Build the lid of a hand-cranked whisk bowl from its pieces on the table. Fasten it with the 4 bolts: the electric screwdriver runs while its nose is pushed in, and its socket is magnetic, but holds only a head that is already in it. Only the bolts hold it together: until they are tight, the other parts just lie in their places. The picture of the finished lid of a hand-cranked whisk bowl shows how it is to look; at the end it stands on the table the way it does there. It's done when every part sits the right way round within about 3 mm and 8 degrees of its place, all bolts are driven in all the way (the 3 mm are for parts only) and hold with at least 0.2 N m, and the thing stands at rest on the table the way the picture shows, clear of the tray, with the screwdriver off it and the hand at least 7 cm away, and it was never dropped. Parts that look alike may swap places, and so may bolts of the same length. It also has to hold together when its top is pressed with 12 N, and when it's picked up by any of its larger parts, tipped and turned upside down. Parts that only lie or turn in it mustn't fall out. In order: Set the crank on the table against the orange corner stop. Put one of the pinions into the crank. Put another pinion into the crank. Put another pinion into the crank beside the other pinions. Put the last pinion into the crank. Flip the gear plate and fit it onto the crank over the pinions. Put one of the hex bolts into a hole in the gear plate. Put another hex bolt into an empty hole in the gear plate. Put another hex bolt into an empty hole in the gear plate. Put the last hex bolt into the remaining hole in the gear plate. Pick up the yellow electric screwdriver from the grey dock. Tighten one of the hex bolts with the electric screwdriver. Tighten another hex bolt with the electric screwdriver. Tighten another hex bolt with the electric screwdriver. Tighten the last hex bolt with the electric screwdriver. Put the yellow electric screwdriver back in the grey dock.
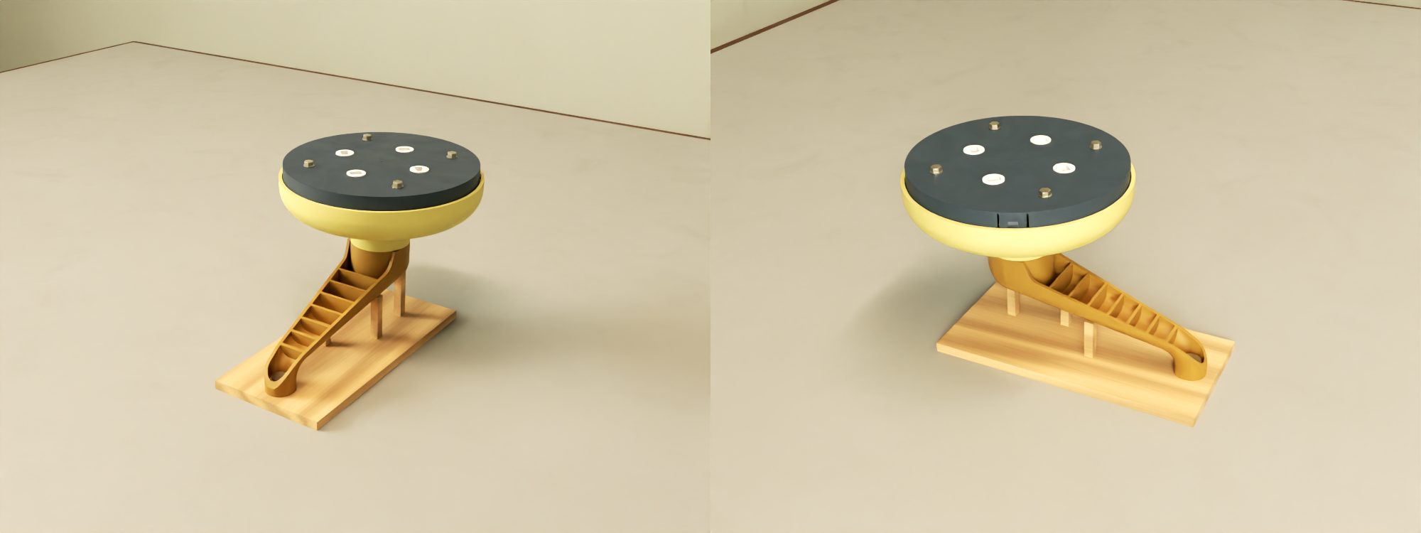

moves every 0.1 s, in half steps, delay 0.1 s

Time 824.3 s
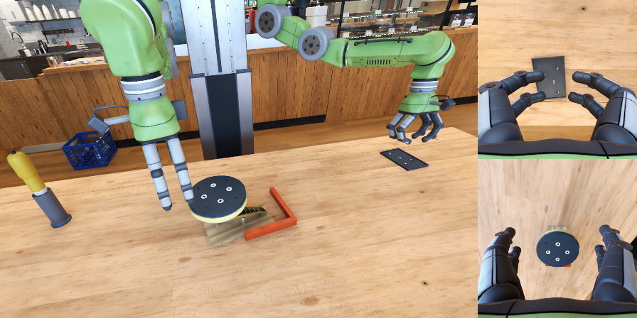C532 R466561332500600503461497592126t518426646i518574647m482574647r482426647e447518405 L629592399503599486401501484036t518527631i518475630m482475630r482524631e563521455

L505508505498492499500t500494500i500505500m500505500r500495500
Lt500490500i500503500m500504500r500496500
L499498502t500497497i500507496m500507496r500492496
L499498502t500491494i500519489m500519489r500481489
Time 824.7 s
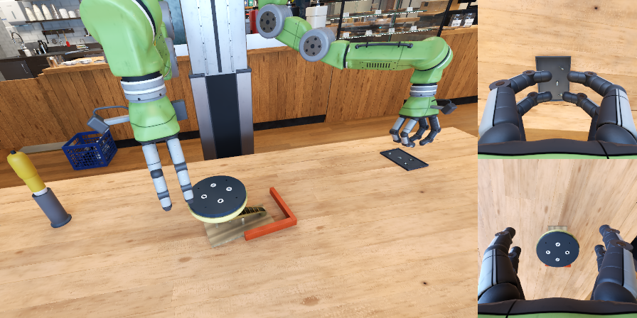C532 R466561332500600503461497592126t518426646i518574647m482574647r482426647e447518405 L631594400504599486402501478016t518517631i518485631m482485631r482515631e564522456

Lt500485490i500526482m500526482r500474482
Lt500487493i500518488m500518488r500482488
Lt500503505i500487508m500492505r500508505
hold
